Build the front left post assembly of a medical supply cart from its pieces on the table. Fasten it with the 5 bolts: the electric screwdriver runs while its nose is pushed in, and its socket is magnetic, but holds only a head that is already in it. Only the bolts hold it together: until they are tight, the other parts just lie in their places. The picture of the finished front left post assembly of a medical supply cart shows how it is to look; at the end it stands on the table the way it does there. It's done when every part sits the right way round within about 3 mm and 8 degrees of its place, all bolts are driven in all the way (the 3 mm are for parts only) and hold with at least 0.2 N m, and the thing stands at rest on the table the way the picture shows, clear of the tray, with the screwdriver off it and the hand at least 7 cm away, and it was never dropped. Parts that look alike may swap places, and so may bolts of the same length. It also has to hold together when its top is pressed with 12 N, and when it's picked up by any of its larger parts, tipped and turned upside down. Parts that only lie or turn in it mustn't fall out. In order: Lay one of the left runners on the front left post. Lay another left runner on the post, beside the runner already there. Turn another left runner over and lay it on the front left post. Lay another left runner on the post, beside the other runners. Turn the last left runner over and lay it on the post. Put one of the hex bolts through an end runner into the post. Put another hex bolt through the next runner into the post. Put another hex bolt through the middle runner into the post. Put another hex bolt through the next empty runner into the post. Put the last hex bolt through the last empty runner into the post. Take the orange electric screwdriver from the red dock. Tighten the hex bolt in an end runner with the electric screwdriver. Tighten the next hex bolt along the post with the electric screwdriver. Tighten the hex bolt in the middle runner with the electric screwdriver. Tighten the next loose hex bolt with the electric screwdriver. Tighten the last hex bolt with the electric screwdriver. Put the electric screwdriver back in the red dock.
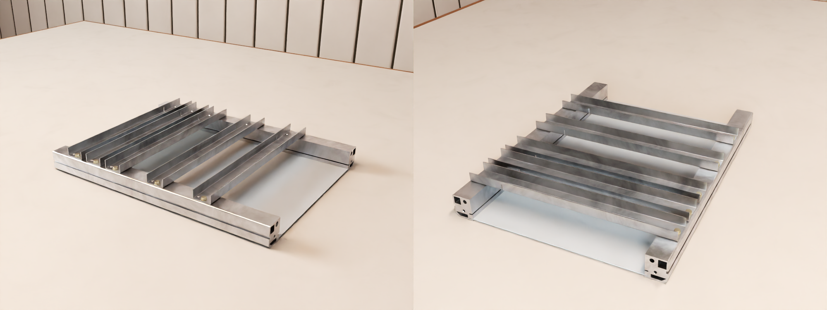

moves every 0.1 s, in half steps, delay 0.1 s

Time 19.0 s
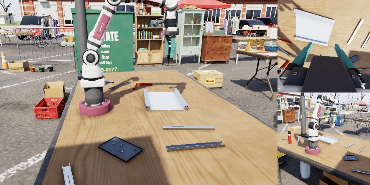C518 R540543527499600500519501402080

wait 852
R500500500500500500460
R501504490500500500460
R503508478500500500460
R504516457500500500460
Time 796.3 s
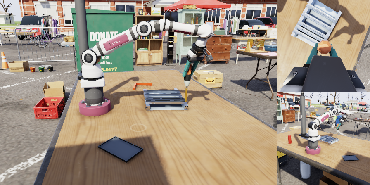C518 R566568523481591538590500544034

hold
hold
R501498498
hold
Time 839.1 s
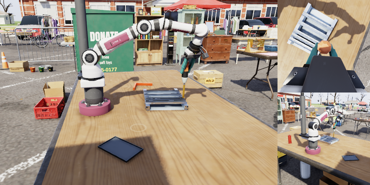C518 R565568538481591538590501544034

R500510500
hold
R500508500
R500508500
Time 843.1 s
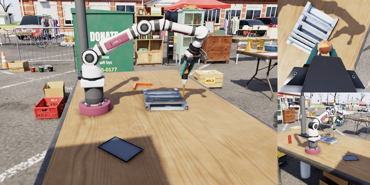C518 R565570538481591538590501544034

R499496502
R500488500
R499482502
R501472511
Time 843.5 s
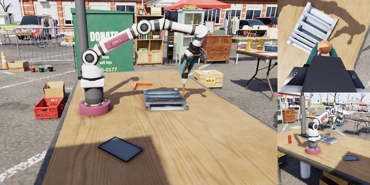C518 R565567538481591538590501544034

R500470523
R499478540
R497486552
R498494554
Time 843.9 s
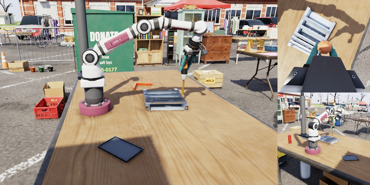C518 R565564546481591537590501544034

R500498549
R500502536
R500502523
R500500513
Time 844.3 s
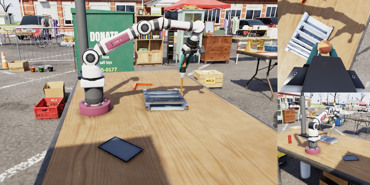C518 R565564554481591537590501544034

hold
hold
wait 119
R498502499
R499508497
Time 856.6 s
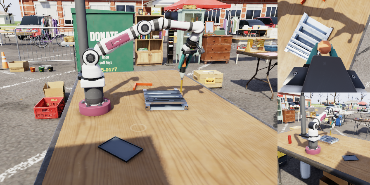C518 R565564554481591538590501544034

R499510497
R498510499
R498508499
R501508498
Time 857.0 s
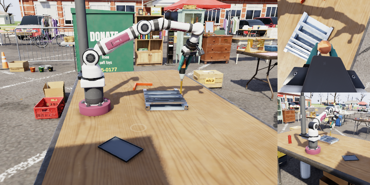C518 R564567554481591538590501544034

R501506498
R501506498
R500506500
R500510500
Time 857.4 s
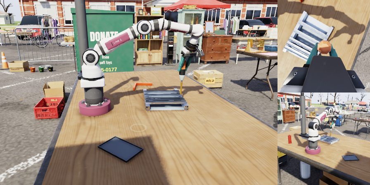C518 R564568554481591538590501544034

hold
R500508500
hold
R500508500
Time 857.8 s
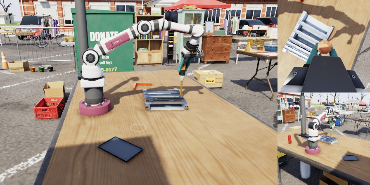C518 R564569554481591538590501544034

hold
R500508500
hold
R498506499
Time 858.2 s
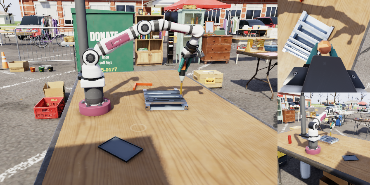C518 R564569554481591538590501544034

hold
R500506500
hold
hold
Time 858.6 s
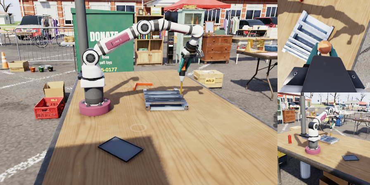C518 R564569554481591538590500544034

R500506500
hold
R499506502
hold
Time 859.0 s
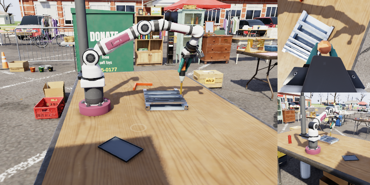C518 R564570554481591538590501544034

R500506500
hold
R500508500
hold
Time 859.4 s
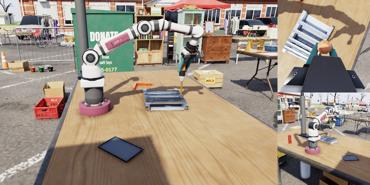C518 R564570554481591538590501544034

hold
hold
hold
R498508499
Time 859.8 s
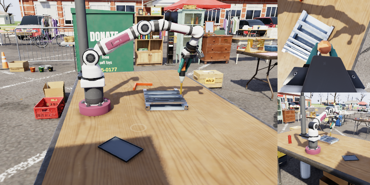C518 R564570554481591538590501544034

hold
R500506500
hold
hold
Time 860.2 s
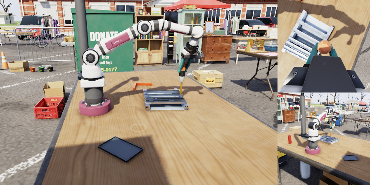C518 R564570554481591538590500544034

hold
R500508500
hold
hold
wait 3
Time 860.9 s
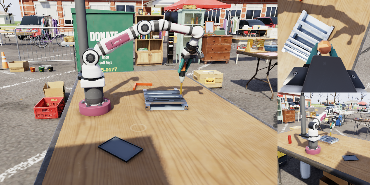C518 R564570554481591538590500544034

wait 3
R500504500
R500498500
R500488500
R501480503
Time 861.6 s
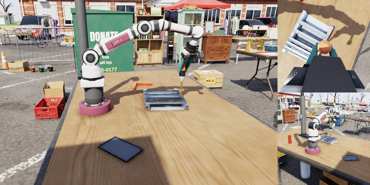C518 R564569554481591538590501544034

R501472511
R498472523
R497480539
R498486550
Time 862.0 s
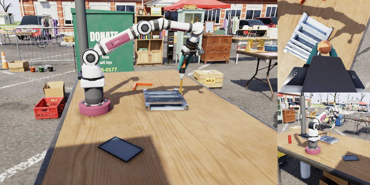C518 R564565557481591537590501544034

R499494552
R500498549
R500502538
R498502525
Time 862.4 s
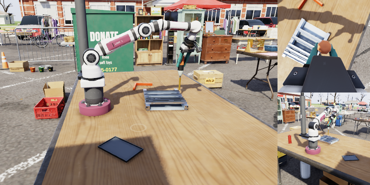C518 R564564568481591537590501544034

R499500510
hold
hold
hold
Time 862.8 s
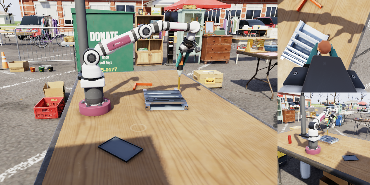C518 R564564570481591537590501544034

R500498500
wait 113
R500502500
R500508500
R499510497
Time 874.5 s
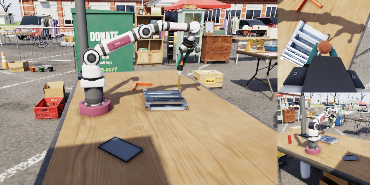C518 R564566570481591538590501544034

R499508497
R501506498
R500508500
R500508500
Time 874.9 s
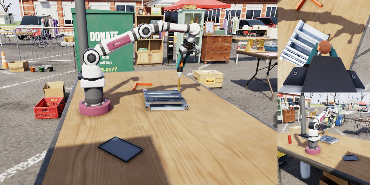C518 R564568570481591537590501544034

R500506500
R500506500
R500510500
hold
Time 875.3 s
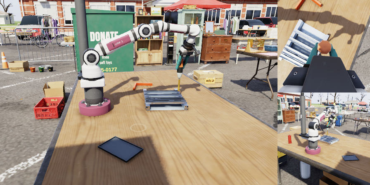C518 R564569570481591538590501544034

hold
R500506500
R498506499
hold
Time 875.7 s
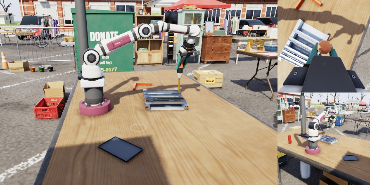C518 R564569570481591538590500544034

hold
hold
R500506500
hold
